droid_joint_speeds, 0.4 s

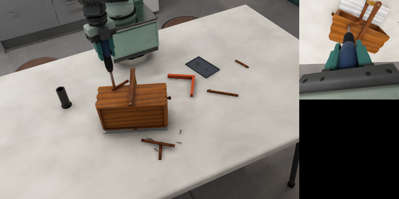R joints 21 15 -4 114 5 47 -38, 388 -198 327, 8 2 -100, -16 99 0, 34. Camera 1240 -337 920, -67 22 -70, 39 92 -8

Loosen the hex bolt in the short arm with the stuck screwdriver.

[0.00, 0.00, 0.00, 0.00, 0.00, 0.00, 0.00, 1.00]
